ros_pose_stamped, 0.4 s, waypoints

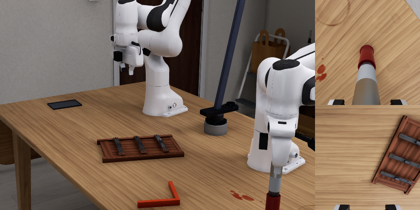R 340 -175 280, 0 0 -100, 0 100 0, 40. L 371 677 202, 0 1 -100, 71 71 1, 52. Camera 1359 1529 774, -54 -78 -31, -83 56 2
right_pose: {position: {x: 0.3397, y: -0.1747, z: 0.2797}, orientation: {x: -0.001, y: -1.000, z: 0.000, w: 0.002}}
right_gripper: {position: 0.0400}
left_pose: {position: {x: 0.3711, y: 0.6770, z: 0.2022}, orientation: {x: -0.384, y: -0.923, z: -0.004, w: 0.001}}
left_gripper: {position: 0.0521}

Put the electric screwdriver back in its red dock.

left_pose: {position: {x: 0.3716, y: 0.6753, z: 0.2612}, orientation: {x: -0.384, y: -0.923, z: -0.003, w: 0.002}}
